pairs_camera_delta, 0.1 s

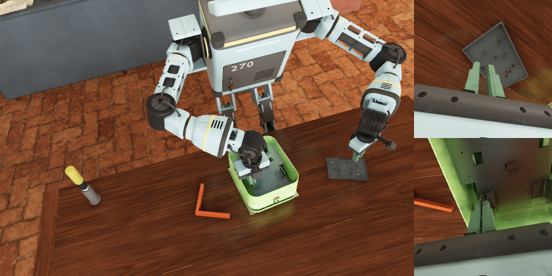R 164 152 1119, 13 62 77, 93 -34 12, 1. L 585 71 1200, 13 63 77, -82 51 -28, 14. Base. Camera 1862, -13 -63 -77

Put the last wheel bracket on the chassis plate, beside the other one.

R: position x=+0 y=+1 z=+1 grip=-1 | L: position x=+0 y=+0 z=+0 | base forward=+0 left=+0 turn_left=+0.0
